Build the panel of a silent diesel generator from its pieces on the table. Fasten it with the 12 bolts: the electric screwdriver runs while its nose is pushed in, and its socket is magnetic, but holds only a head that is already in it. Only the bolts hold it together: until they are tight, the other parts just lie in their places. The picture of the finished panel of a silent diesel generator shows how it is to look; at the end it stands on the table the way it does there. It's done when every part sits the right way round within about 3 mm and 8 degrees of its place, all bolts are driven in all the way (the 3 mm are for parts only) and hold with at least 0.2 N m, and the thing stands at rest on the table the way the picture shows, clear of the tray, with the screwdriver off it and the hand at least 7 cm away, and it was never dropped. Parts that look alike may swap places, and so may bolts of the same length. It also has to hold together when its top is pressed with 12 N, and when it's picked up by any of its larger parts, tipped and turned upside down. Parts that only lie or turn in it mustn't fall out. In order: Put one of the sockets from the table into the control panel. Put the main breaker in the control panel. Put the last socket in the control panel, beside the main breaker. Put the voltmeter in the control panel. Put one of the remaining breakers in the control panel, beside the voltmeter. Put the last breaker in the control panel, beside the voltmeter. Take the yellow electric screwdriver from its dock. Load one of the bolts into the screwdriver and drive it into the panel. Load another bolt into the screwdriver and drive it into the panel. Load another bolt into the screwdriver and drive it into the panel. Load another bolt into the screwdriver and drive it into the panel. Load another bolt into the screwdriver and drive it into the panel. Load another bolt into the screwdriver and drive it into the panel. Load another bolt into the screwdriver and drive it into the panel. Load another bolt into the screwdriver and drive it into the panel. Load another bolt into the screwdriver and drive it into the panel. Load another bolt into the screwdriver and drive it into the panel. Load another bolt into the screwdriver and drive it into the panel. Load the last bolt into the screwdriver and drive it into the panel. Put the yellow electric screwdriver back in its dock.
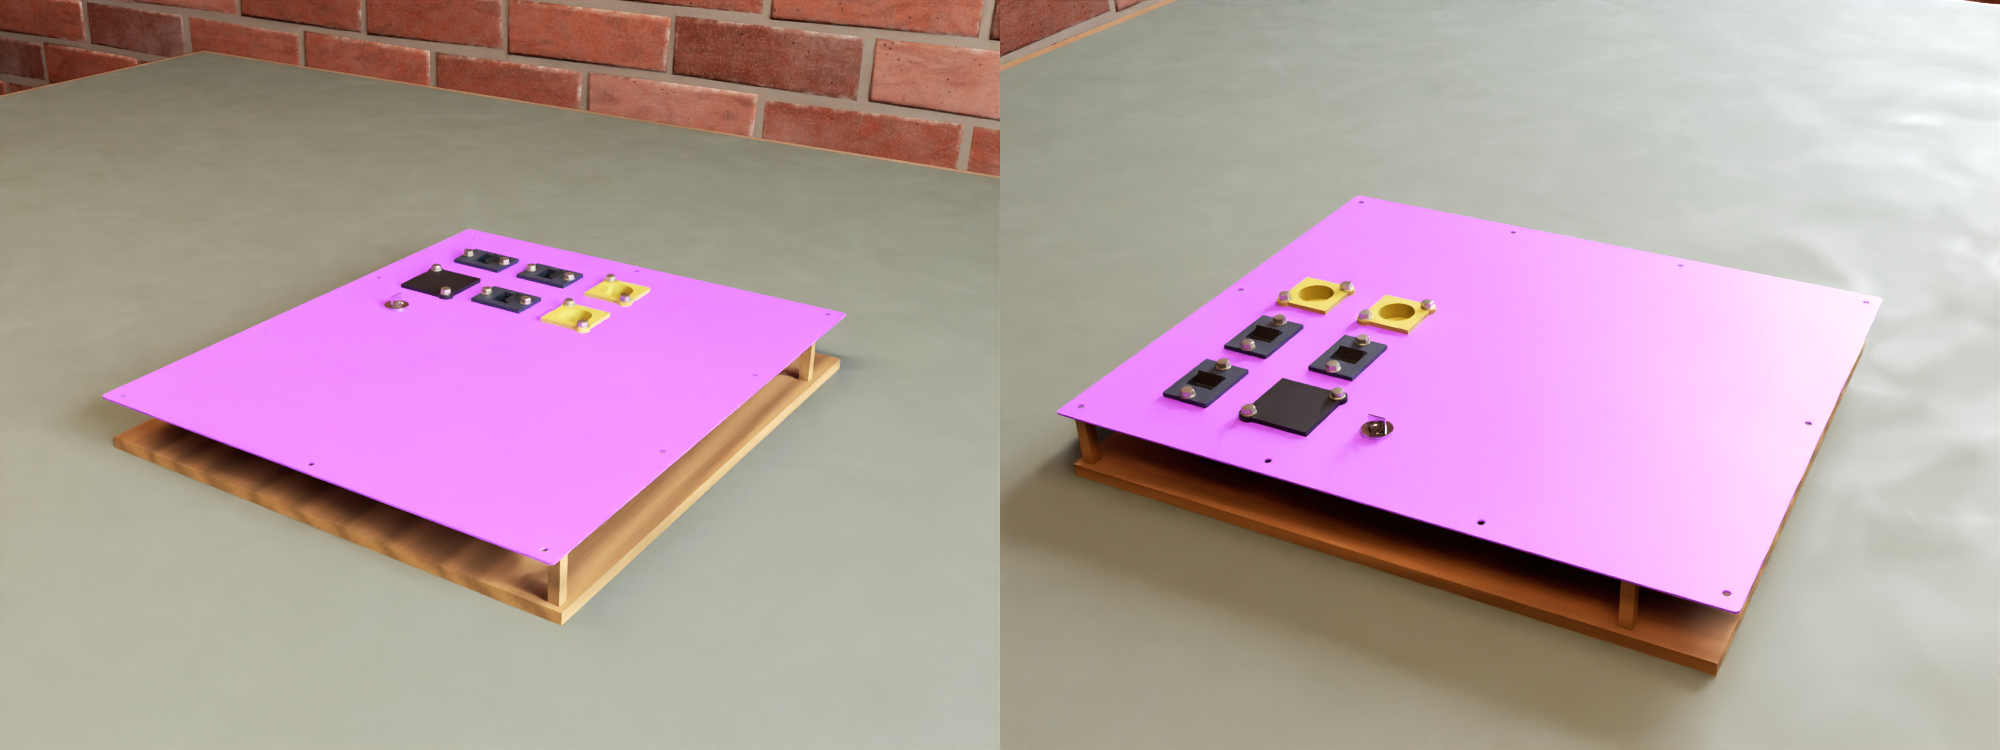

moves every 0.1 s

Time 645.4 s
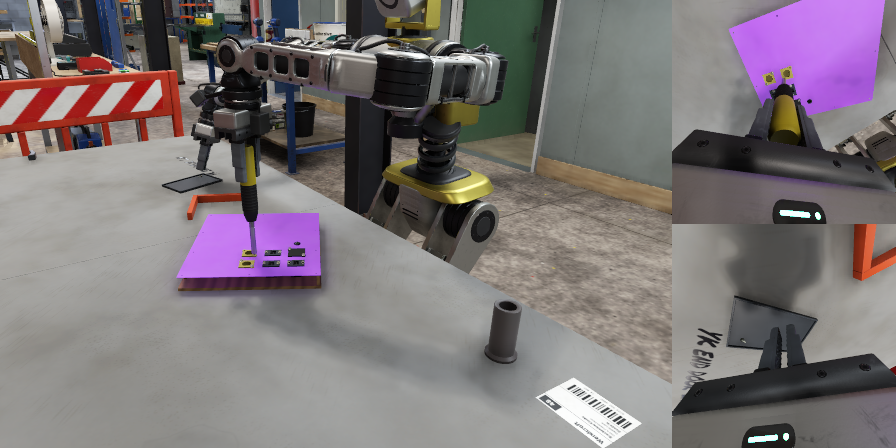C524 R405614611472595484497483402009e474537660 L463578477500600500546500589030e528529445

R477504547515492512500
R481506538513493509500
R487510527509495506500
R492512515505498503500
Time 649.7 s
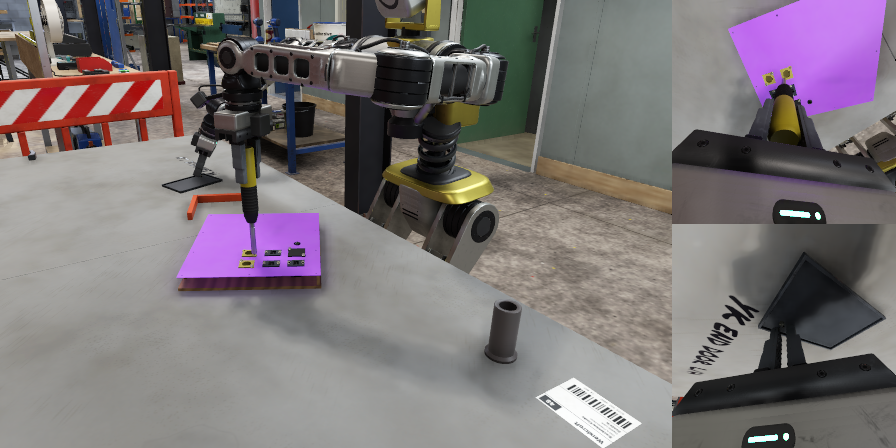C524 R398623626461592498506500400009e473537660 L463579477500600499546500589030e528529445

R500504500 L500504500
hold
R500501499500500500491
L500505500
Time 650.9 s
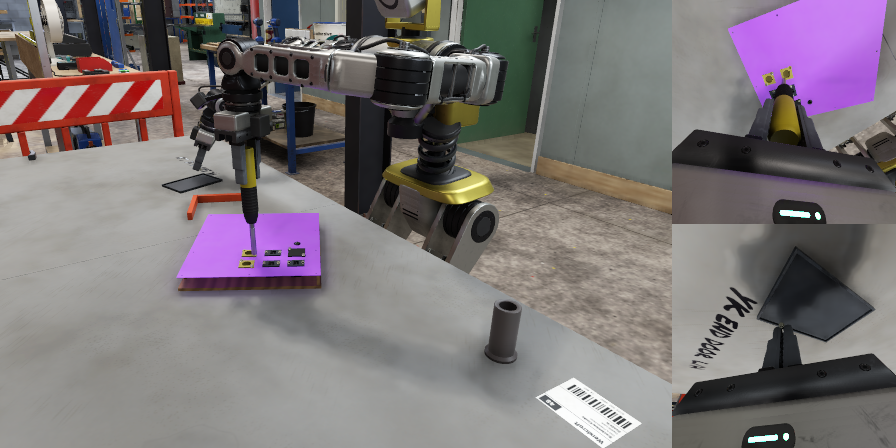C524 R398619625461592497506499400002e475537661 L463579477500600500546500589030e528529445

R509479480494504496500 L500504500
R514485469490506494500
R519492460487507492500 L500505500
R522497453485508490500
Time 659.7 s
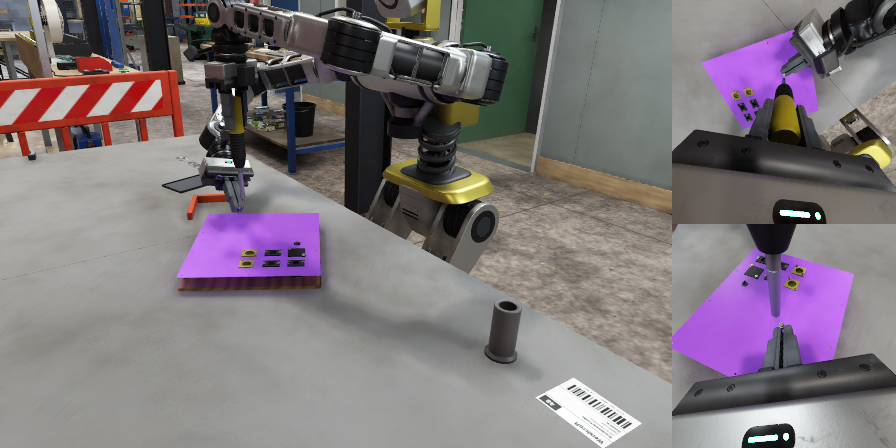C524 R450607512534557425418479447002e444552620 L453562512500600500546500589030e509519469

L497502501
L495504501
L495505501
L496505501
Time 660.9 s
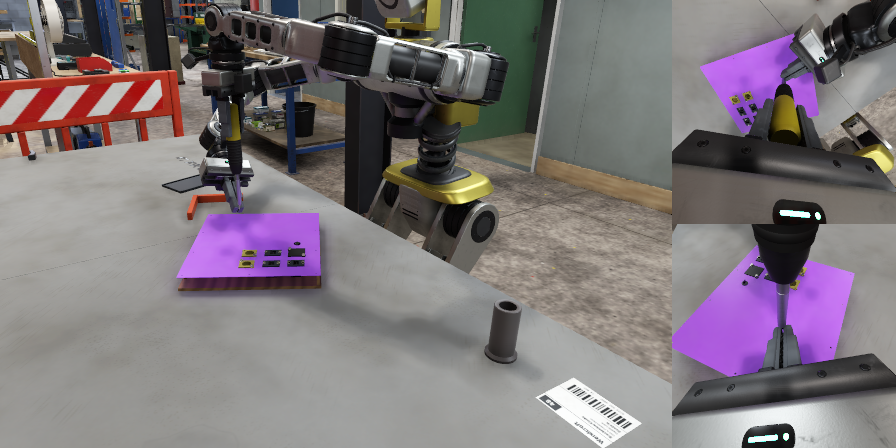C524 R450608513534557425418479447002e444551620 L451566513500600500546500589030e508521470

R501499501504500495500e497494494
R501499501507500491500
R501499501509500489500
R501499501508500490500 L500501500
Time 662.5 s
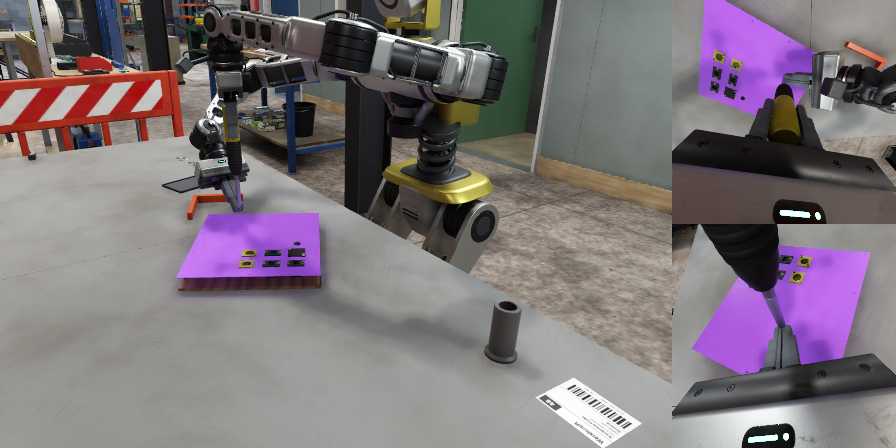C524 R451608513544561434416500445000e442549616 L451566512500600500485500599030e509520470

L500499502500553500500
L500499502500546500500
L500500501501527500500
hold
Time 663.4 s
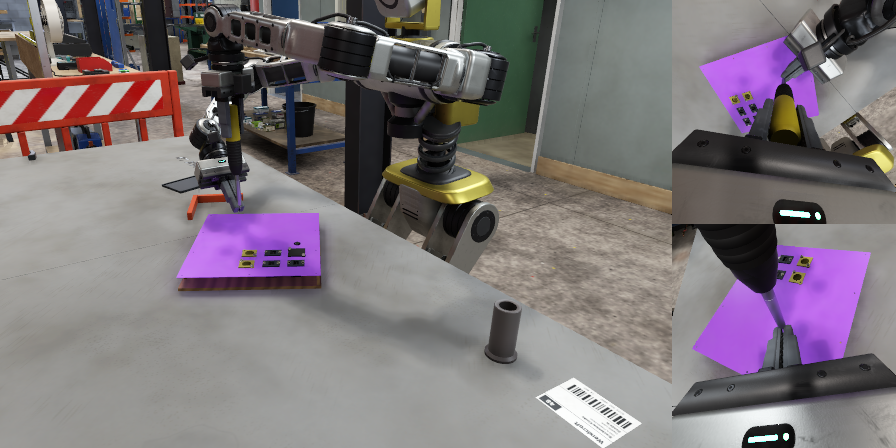C524 R451608513544561434417500445002e442549616 L451566512500600500546500589030e508521470

R500500500500500500510
hold
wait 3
L500498500
L500495500
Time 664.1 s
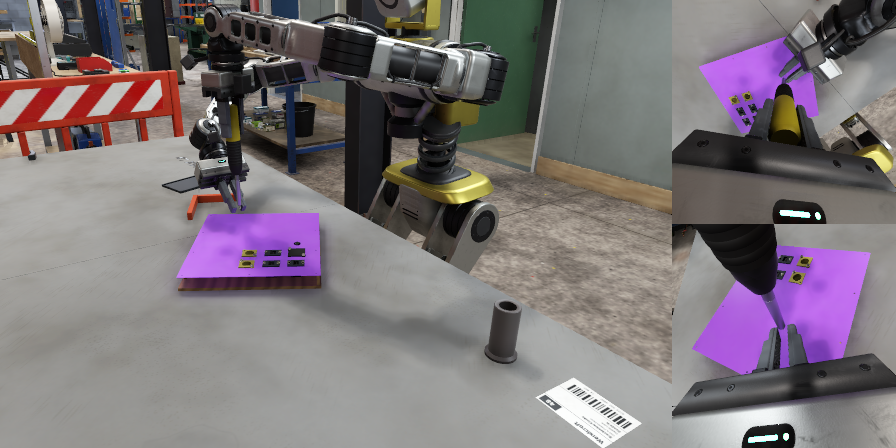C524 R451608513544561434417500445012e442549615 L451566513500600500545500589030e508521470

L500492500
L501490501
L501492499
L502496494
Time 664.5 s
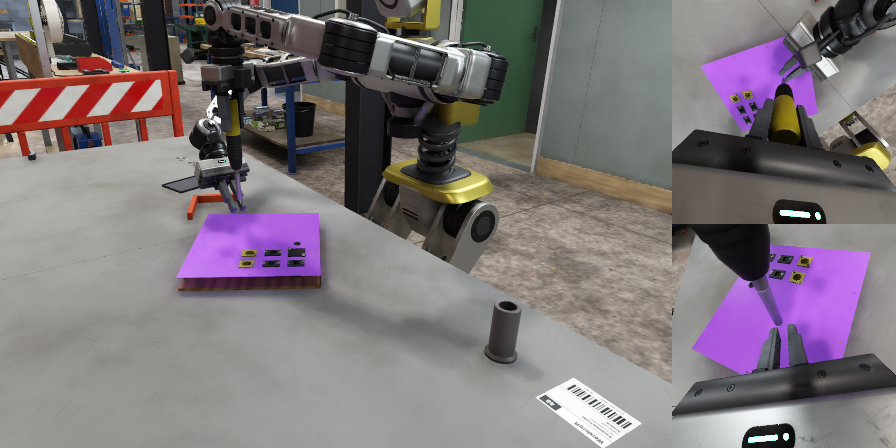C524 R451608513544561434417500445012e442549615 L451563513500600500546499589030e508519471

L503502486
L506506477
L507510468
L508512461
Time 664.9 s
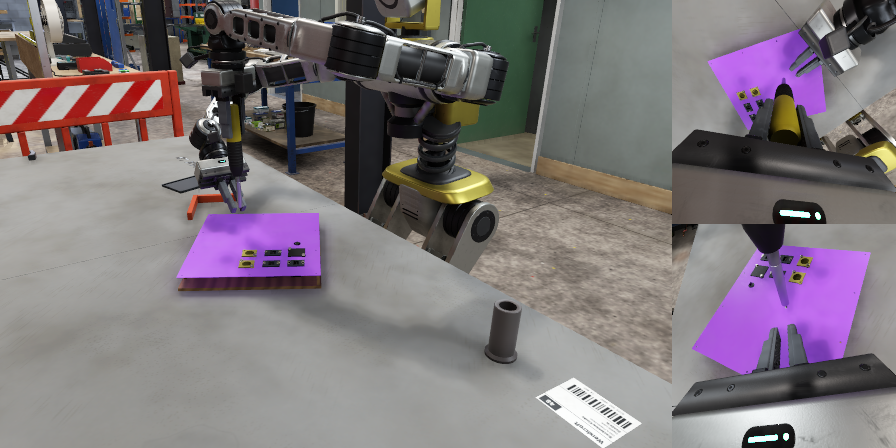C524 R451608513544561434416500445012e442549615 L453565503500600500545500589030e512521464

L509513458
L509513459
L508514465
L506513475
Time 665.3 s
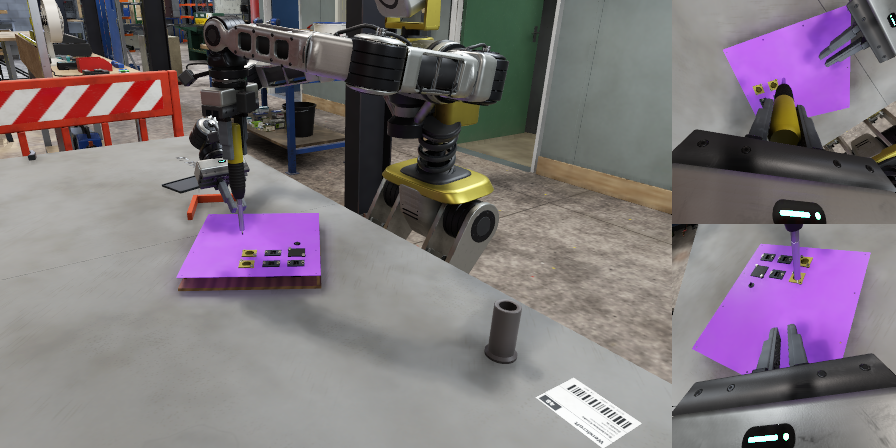C524 R451608513544561434417500445012e442549615 L456571487500600501545500589030e520525453

L504511485
L502507493
L501503498
hold
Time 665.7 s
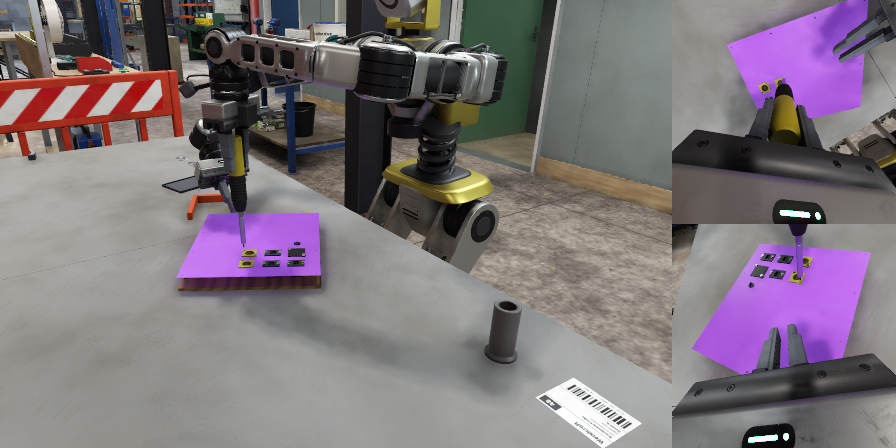C524 R451608513544561434416500445012e442549615 L457575482500600500546500589030e522527450

L500500500
hold
L500499500
hold
hold
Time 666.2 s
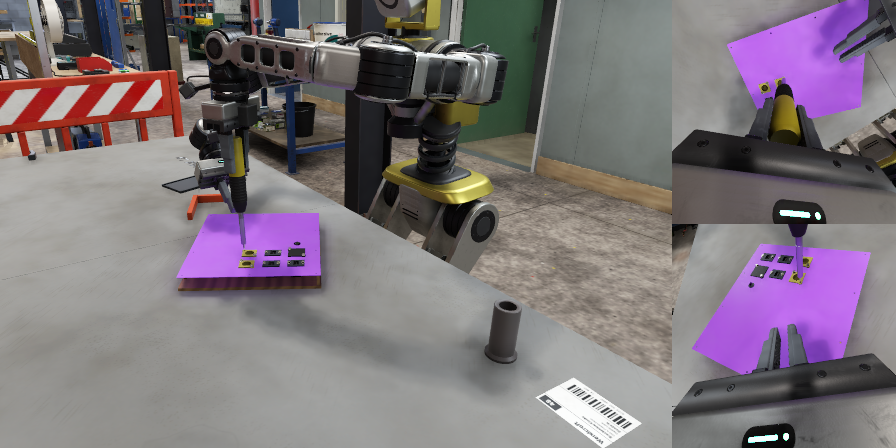C524 R451608513544561434417500445012e442549615 L457575482500600500545500589030e522527450

hold
hold
hold
hold
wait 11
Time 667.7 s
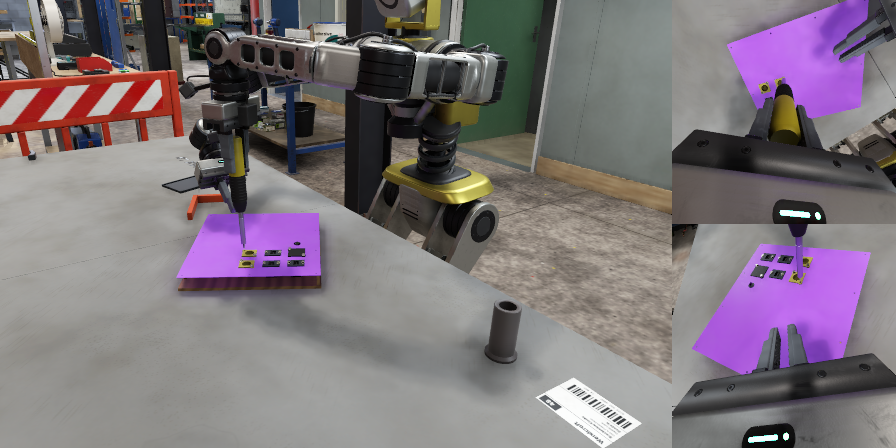C524 R451608513544561434417500445012e442549615 L457575482500600500545500589030e522527450

hold
hold
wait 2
R499496503 L500500500
R497491507
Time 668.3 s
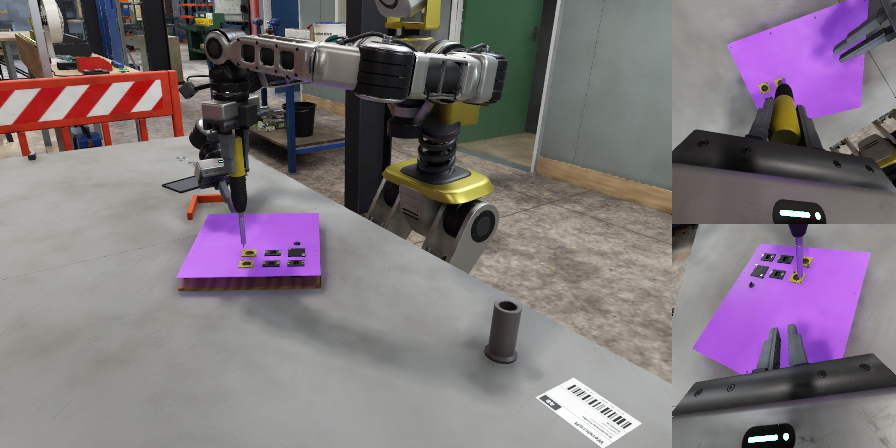C524 R451607513544561434417500445012e442549616 L457575482500600500545500589030e522527450

R493484515501499503500 L500500500
R490478524503497507500 L500500500
R489475535507493513500 L500501500
R489477543511489519500 L500501500
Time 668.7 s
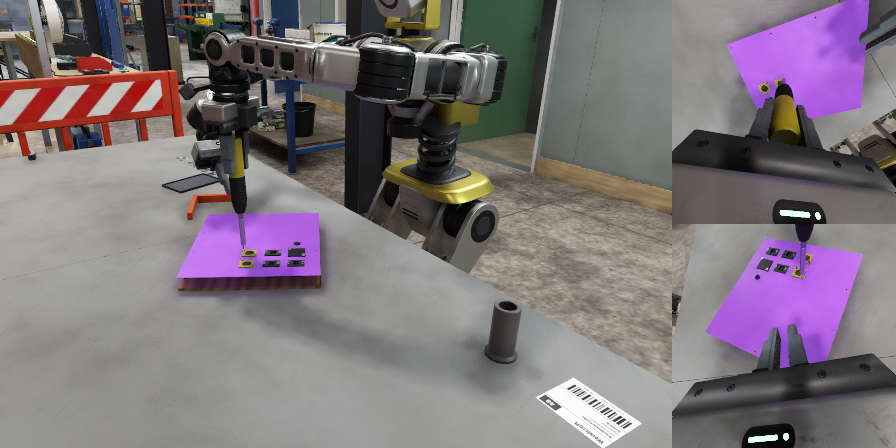C524 R448600521541566437418496442012e444541624 L457576482500600500545500589030e522527450

R490480550515485524500 L500501500
R490482555517482526500 L500501501
R490483558519480526500
R490482559521478525500e511482517 L499500500
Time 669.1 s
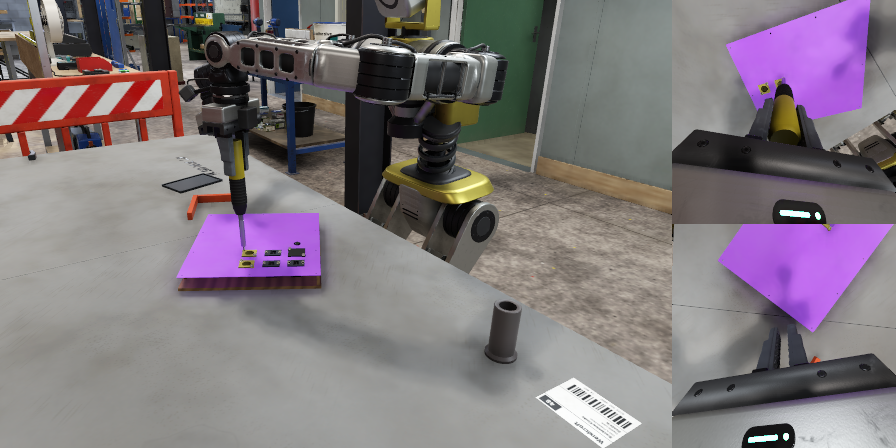C524 R443590546522591465441485421012e449532634 L457577482500600500545500589030e522528450

R490482555521479521500 L500500500
R489484548520481517500 L502500501
R491489536516486512500 L501500500
R495492523511490508500 L499500498
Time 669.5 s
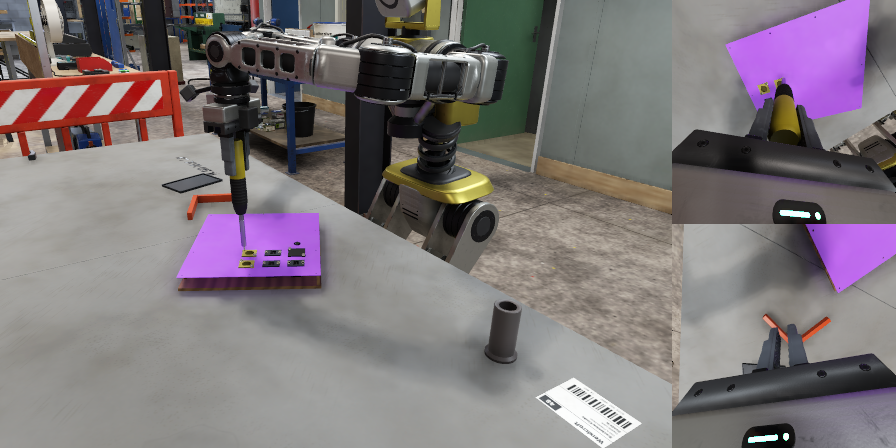C524 R439584566503600495466496406012e453528639 L457577483500600500546500589030e522528450

R498496512506495504500 L499500498
L502500500
L501501501
R500500500
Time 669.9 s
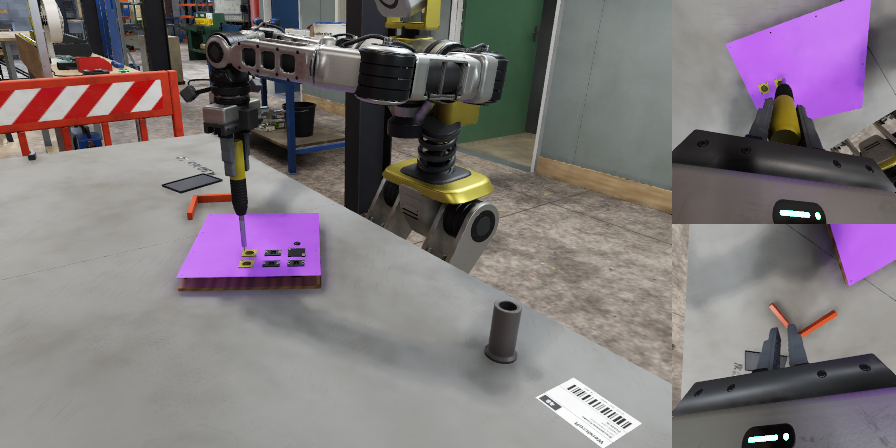C524 R439583569499600500471500404012e453527640 L457577482500600500545500589030e522528450

L499500500
hold
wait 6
L500500500
L500502501
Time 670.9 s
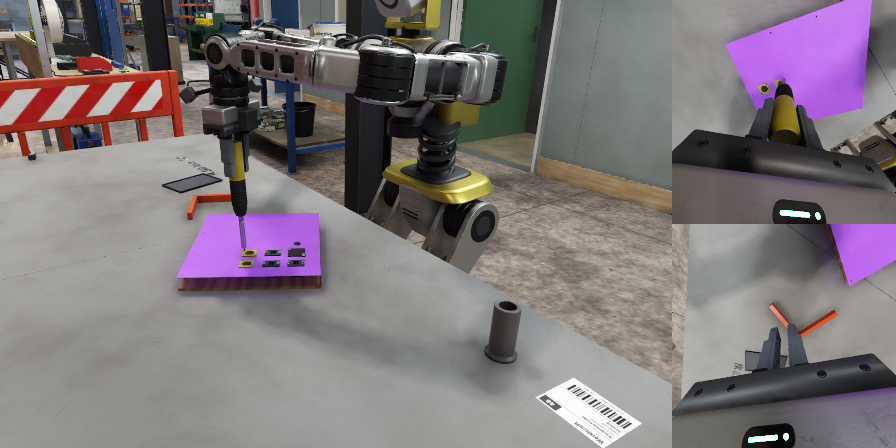C524 R439583569500600500470500404012e453527640 L457577482500600500545500589030e522528450

L500505501
L500505500
L500506500
hold
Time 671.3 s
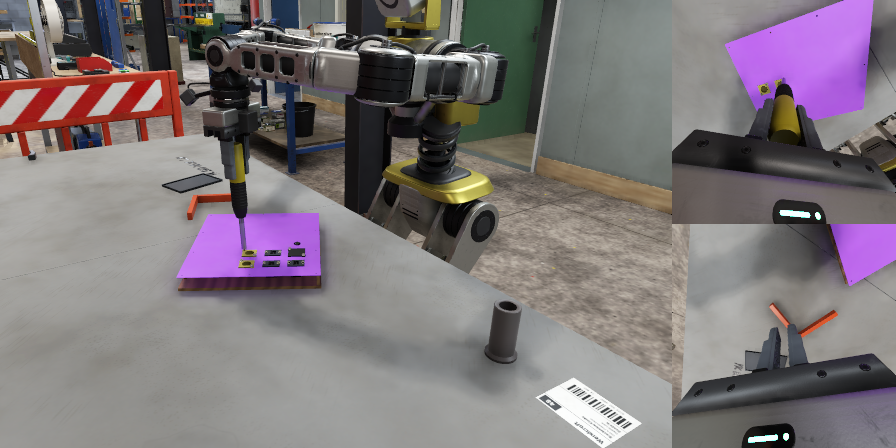C524 R439583569500600500471500404012e453527640 L457578482500600500545500589030e521529450

hold
L500505500
hold
hold
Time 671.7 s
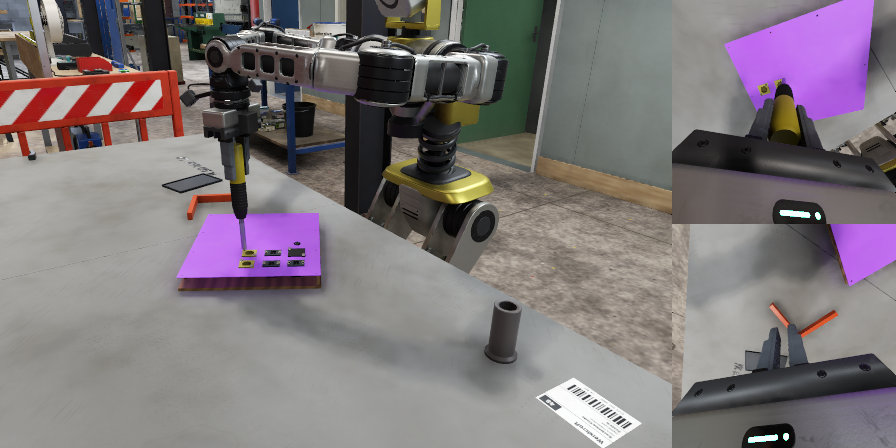C524 R439583569500600500471500404012e453527640 L457579482500600500545500589030e521529450

hold
hold
hold
hold
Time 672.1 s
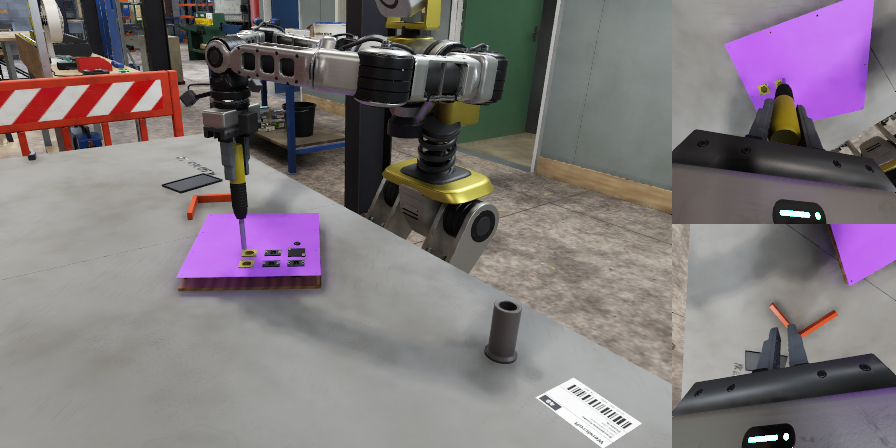C524 R439583569500600500470500404012e453527640 L457579482500600500545500589030e521529450

L500505501
hold
hold
hold
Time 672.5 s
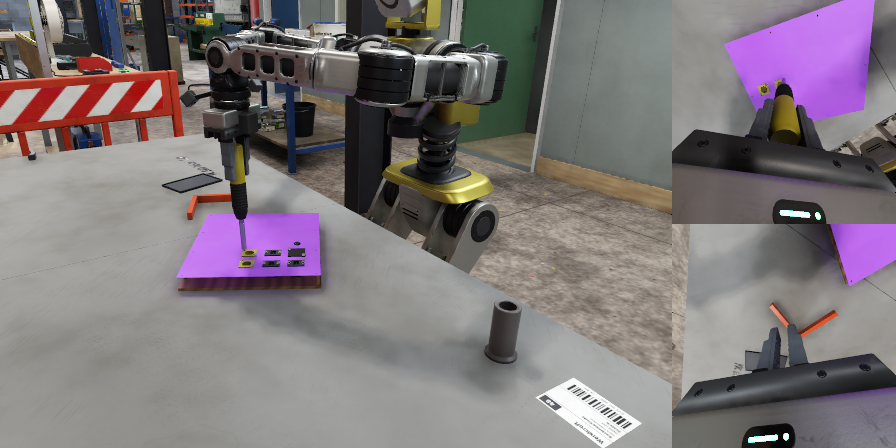C524 R439583569500600500470500404012e453527640 L457579482500600500545500589030e521529450

hold
hold
hold
hold
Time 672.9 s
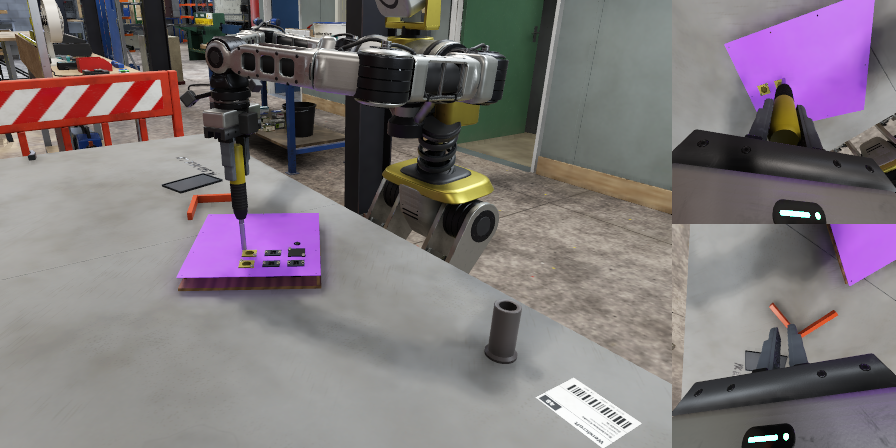C524 R439583569500600500470500404012e453527640 L457579482500600500545500589030e521529450

hold
L500505500
hold
hold
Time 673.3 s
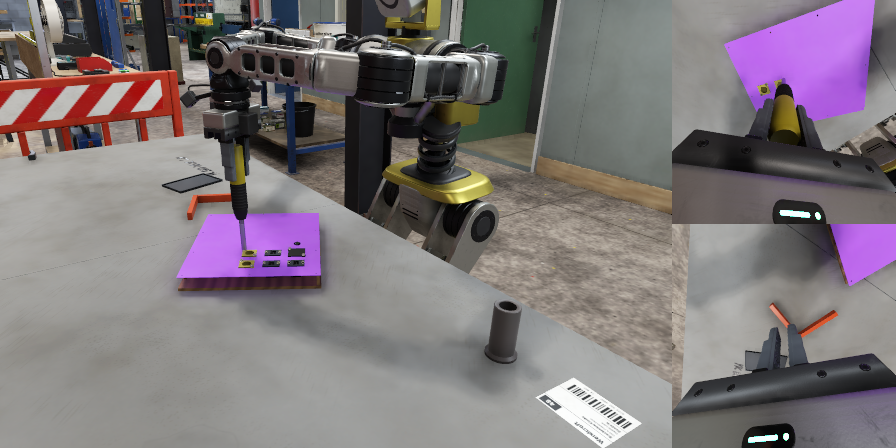C524 R439583569500600500470500404012e453527640 L457579482500600500545500589030e521529450

hold
hold
hold
hold
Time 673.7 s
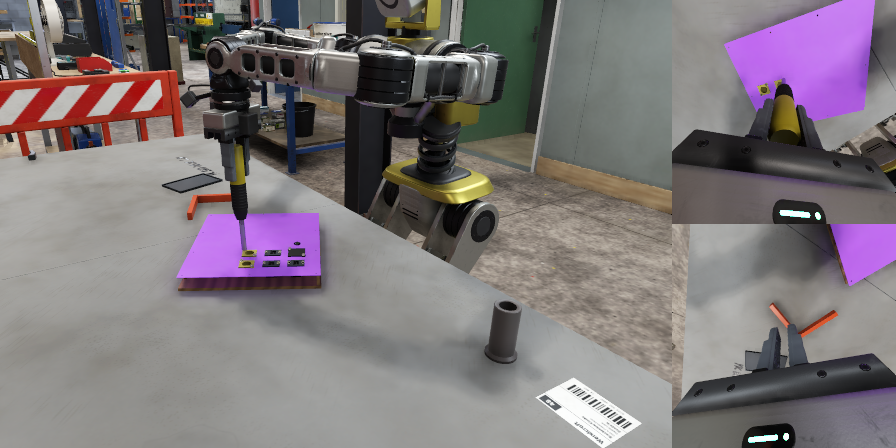C524 R439583569500600500470500404012e453527640 L457579482500600500545500589030e521529450

hold
hold
L500505500
hold
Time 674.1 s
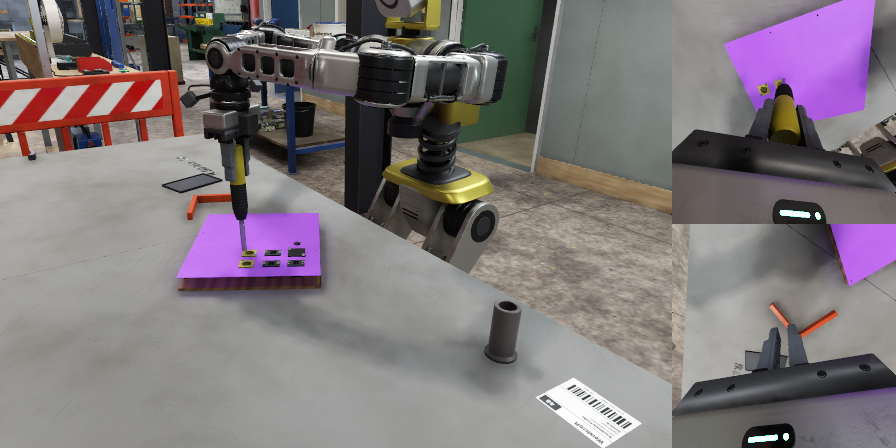C524 R439583569500600500470500404012e453527640 L457579482500600500545500589030e522529450

hold
hold
hold
hold
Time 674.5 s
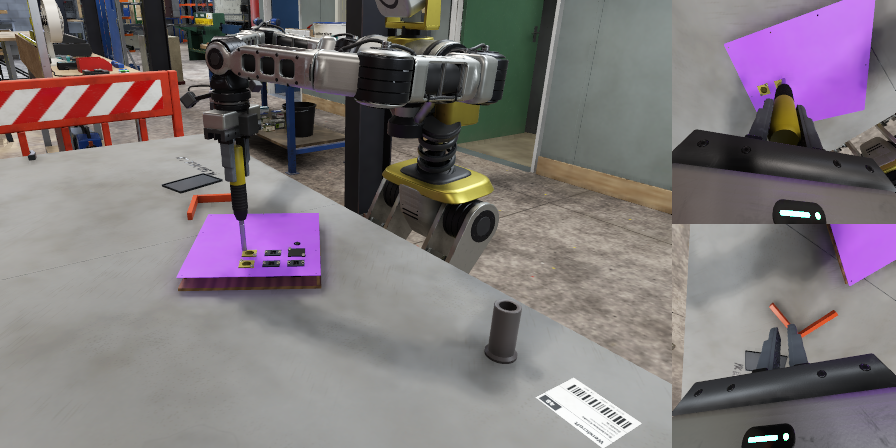C524 R439583569500600500470500404012e453527640 L457580482500600500545500589030e522529450

L499505500
hold
hold
hold
